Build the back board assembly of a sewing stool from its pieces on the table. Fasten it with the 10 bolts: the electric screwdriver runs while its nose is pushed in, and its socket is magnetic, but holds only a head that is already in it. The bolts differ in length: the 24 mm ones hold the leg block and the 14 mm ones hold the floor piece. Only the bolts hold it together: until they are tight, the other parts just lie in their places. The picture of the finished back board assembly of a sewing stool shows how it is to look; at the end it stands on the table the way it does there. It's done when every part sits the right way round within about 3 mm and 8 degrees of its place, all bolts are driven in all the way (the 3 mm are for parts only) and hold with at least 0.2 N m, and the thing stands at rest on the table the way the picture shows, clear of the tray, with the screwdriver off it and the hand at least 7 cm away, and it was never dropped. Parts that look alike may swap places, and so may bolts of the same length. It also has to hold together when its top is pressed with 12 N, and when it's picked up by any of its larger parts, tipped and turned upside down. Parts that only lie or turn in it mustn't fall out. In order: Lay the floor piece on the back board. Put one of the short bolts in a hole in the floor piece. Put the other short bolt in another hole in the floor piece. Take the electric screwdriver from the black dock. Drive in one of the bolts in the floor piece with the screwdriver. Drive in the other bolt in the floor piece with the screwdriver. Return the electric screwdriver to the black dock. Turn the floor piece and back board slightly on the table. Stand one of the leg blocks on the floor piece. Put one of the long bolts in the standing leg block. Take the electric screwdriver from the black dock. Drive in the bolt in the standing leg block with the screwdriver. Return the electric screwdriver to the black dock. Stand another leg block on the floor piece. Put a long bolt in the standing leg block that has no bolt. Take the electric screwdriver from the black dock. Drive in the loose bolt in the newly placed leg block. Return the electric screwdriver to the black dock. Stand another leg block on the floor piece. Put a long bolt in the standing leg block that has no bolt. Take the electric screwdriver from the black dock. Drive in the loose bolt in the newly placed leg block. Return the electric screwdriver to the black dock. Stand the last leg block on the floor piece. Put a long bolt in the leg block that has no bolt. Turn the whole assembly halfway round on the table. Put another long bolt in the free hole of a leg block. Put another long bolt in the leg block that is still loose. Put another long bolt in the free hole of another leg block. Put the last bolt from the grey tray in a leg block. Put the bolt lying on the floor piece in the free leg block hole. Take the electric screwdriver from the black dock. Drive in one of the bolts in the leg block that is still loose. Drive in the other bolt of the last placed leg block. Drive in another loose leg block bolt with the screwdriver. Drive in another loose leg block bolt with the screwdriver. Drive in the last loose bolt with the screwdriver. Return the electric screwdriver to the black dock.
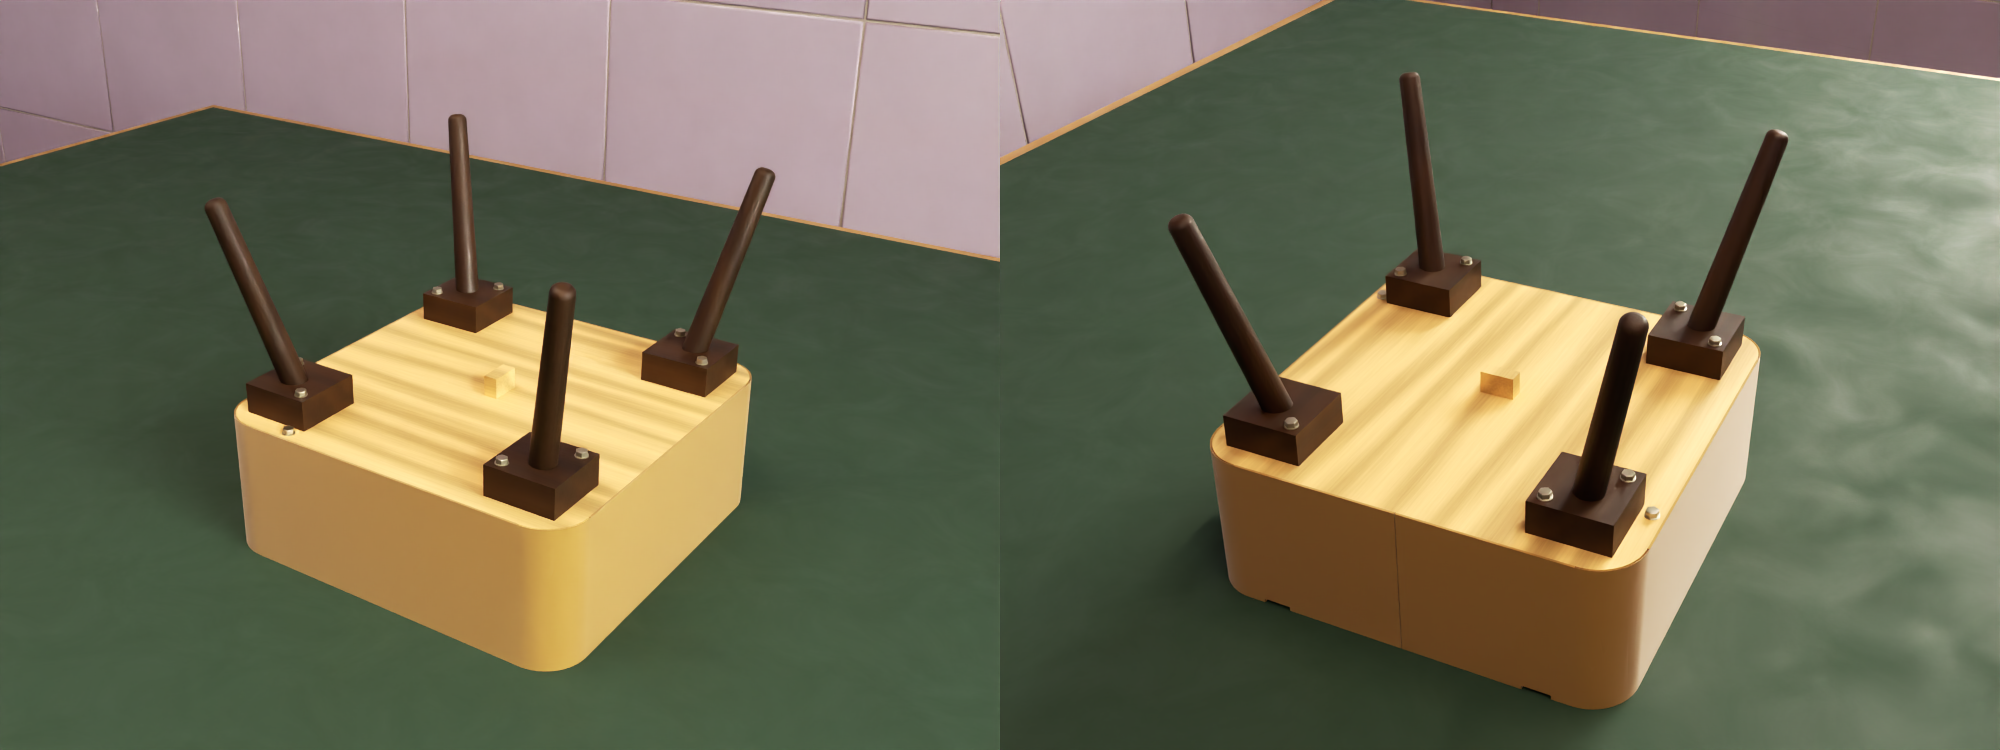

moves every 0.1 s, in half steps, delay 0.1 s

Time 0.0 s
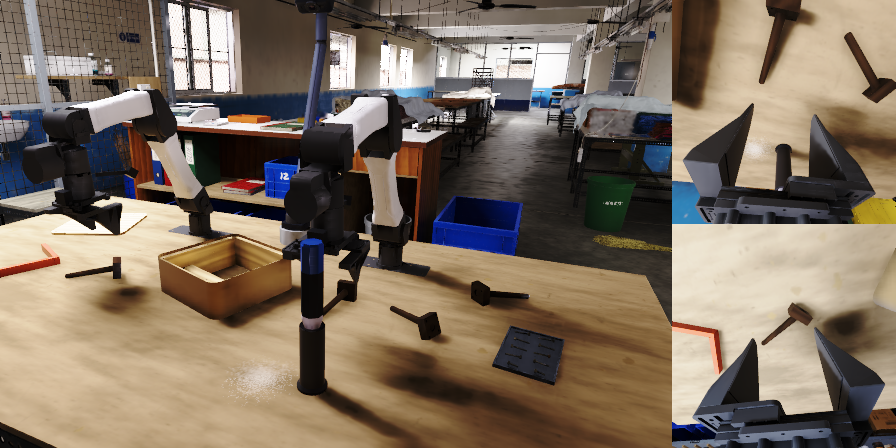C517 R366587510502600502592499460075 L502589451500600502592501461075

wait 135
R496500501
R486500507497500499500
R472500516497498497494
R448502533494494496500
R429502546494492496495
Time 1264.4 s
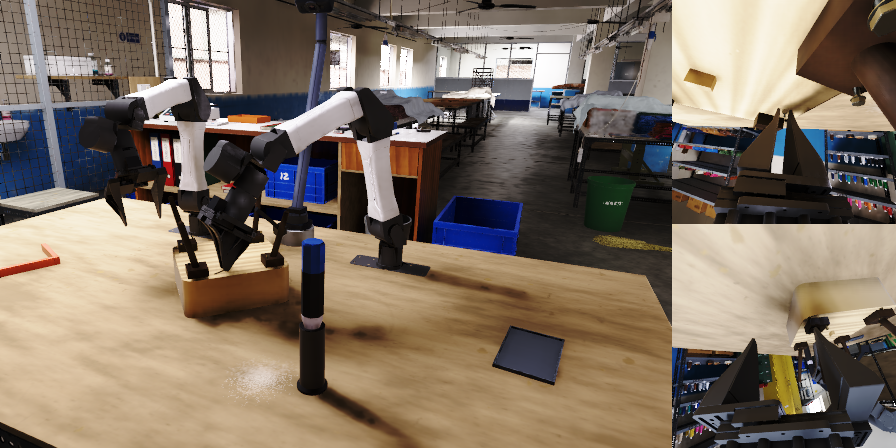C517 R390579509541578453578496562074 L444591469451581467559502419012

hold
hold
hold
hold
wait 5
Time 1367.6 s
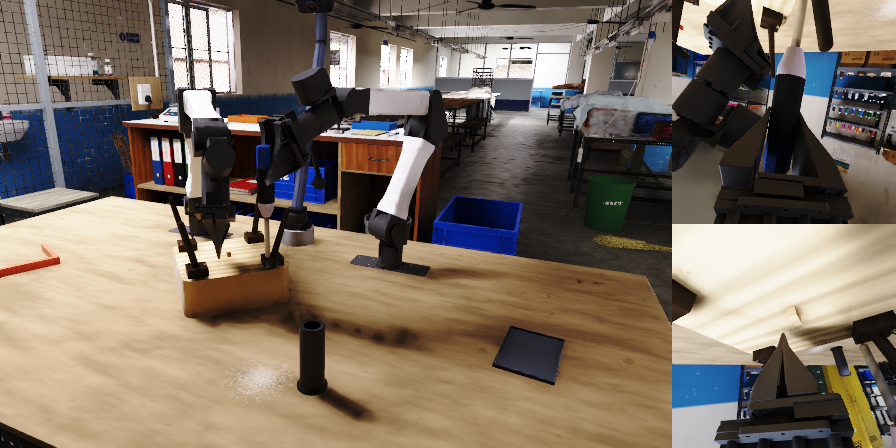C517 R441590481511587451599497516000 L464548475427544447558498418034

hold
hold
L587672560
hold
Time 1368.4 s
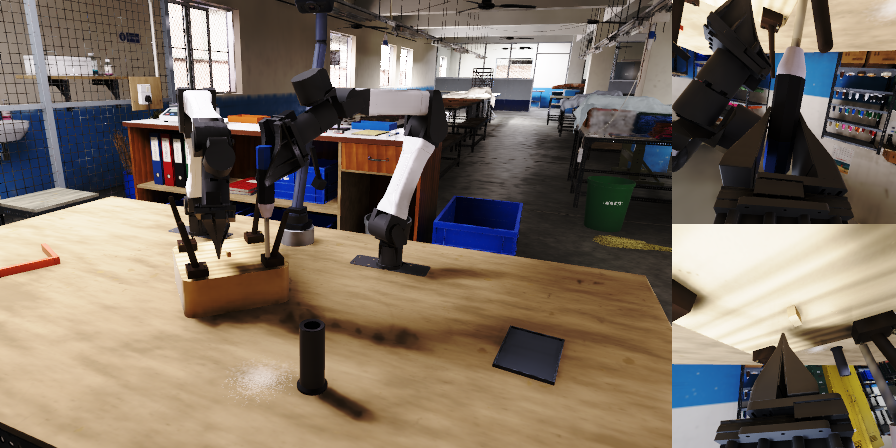C517 R441590481511587451599497516000 L464548475427544447558498418034

hold
hold
L587672560
hold
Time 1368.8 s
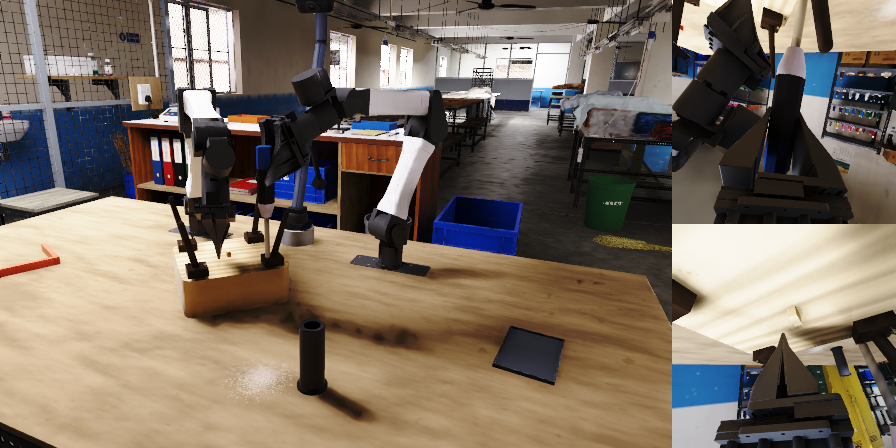C517 R441590481511587451599497516000 L464549475427544447558498418034

hold
hold
hold
hold
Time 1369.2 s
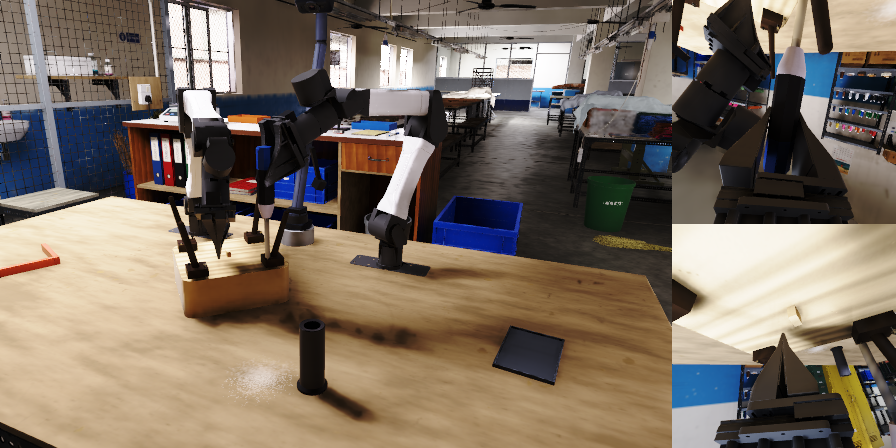C517 R441590481511587451599497516000 L464549475427544447558498418034

L587670560
hold
hold
hold
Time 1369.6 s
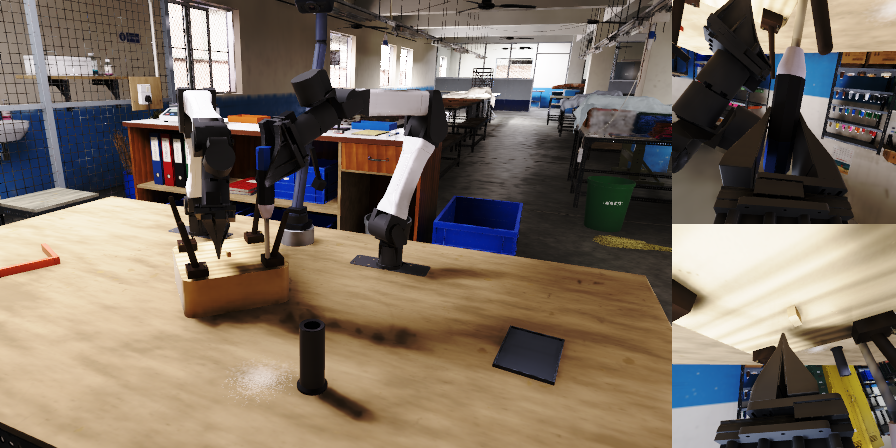C517 R441590481511587451599497516000 L464549475427544447558498418034

L587670560
hold
L588670562
hold
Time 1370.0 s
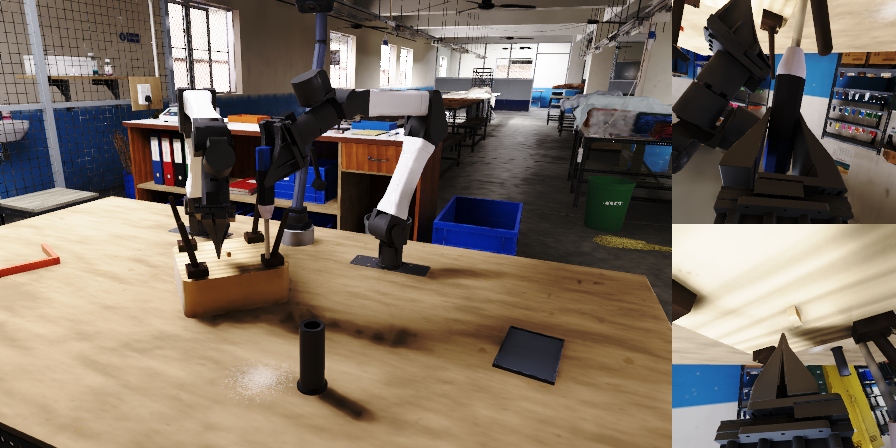C517 R441590481511587451599497516000 L464549475427544447558498418034

hold
hold
L590670562
hold
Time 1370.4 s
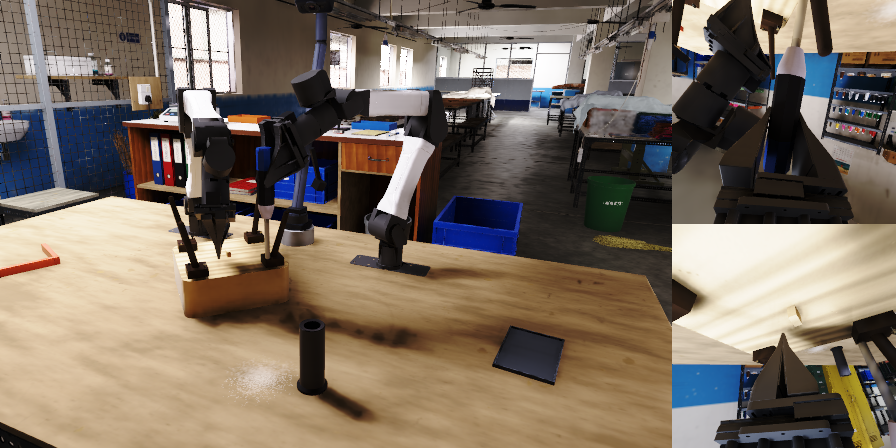C517 R441590481511587451599497516000 L464549475427544447558498418034

hold
hold
L589670560
hold
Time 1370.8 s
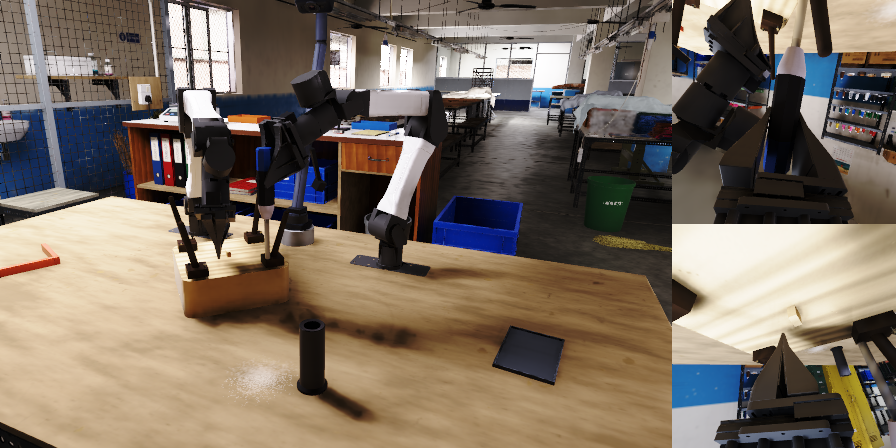C517 R441590481511587451599497516000 L464549475427544447558498418034

hold
L589670560
hold
hold
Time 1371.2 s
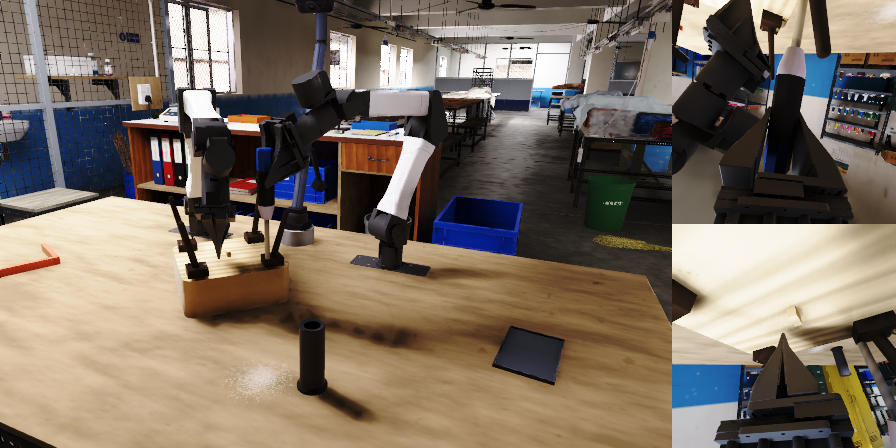C517 R441590481511587451599497516000 L464549475427544447558498419034

hold
L587672560
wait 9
L581662556544500438500
L570646549539500444500
L561626540535500449500
L552608533531500455500
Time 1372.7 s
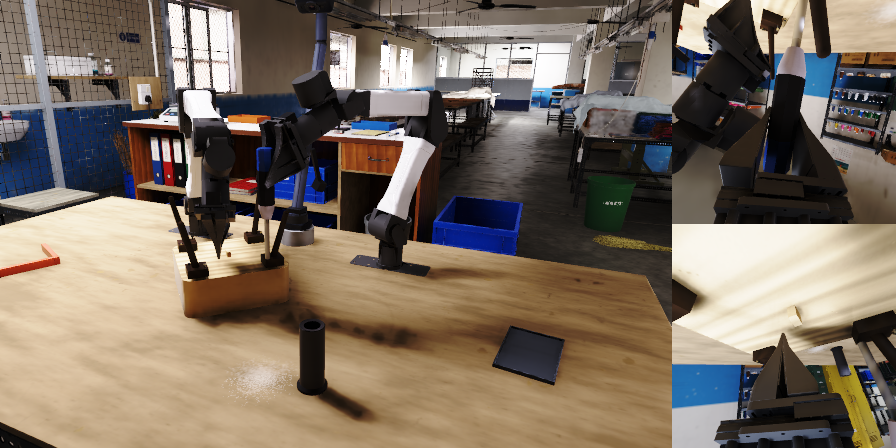C517 R441590481511587451599497516000 L464549475427543447558498419034

L541590526525500463500
L533576520521500469500
L524558513515500476500
L515538507511500483500
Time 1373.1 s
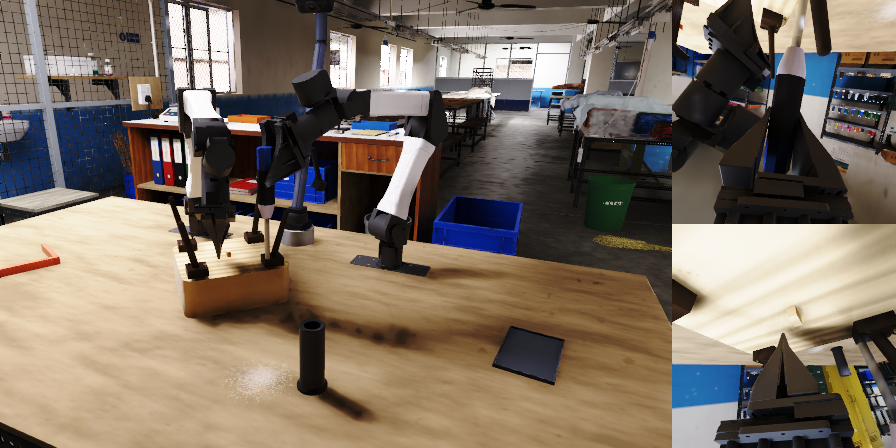C517 R441590481511587451599497516000 L464548475427542447558498419034

L507518502505500490500
L499498496501500497500
L493478492495500504500
L486458490489500510500
L485450488488500513500
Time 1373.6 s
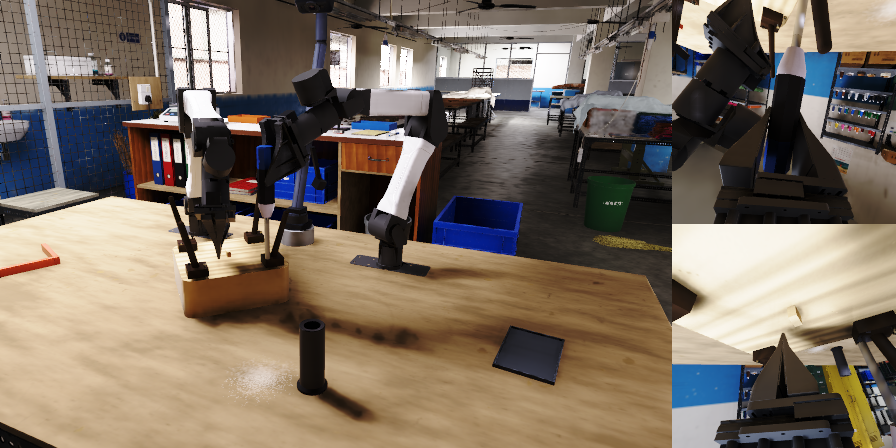C517 R441590481511587451599497516000 L464547475426542447558499419034

L486448486488500515500
hold
hold
hold
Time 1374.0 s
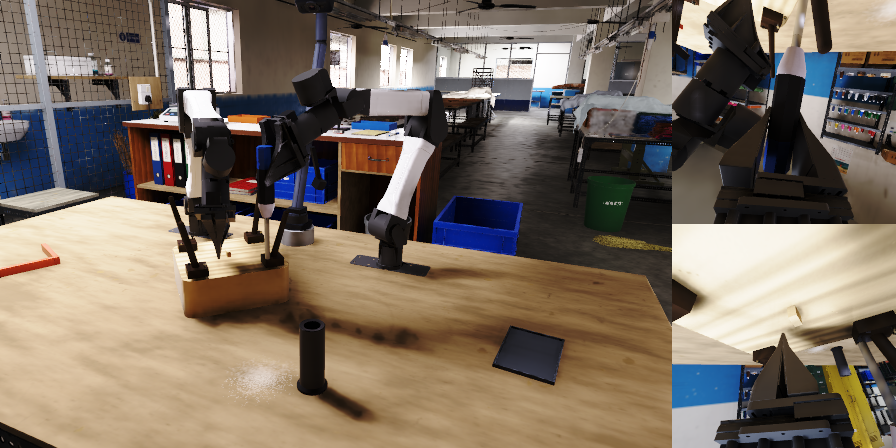C517 R441590481511587451599497516000 L464547474426541447558499419034

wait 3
L485448488
L485446488486500515500
R497512499 L485442486484500516500
R496522501505500502500
R494532508508500504500
